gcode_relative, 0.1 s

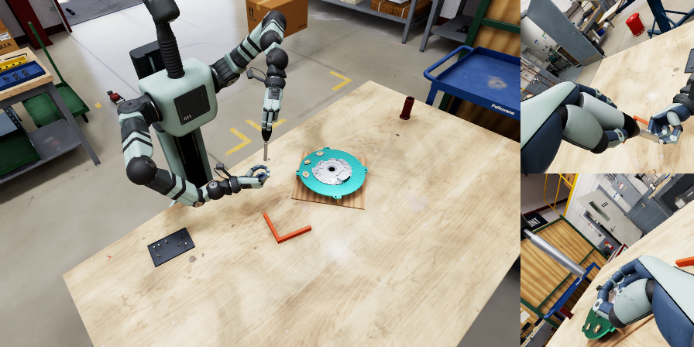R 513 41 162, -14 98 16, 99 14 -1, 0, tips 16 35 90, 16 45 91, 6 38 53, -9 37 47. L 513 57 344, -1 -20 -98, -72 68 -13, 27, tips 13 -19 104, 20 -58 105, 5 -59 105, -8 -36 47. Base. Camera 1154 -475 983, -55 42 -72, 66 75 -7

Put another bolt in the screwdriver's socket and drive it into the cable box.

T1 G91 G1 X0.0 Y0.0 Z0.0 A0.0 B0.0 C0.0 S0.5
T2 G91 G1 X-0.1 Y-0.4 Z-1.5 A0.3 B0.0 C-0.6 S11.6
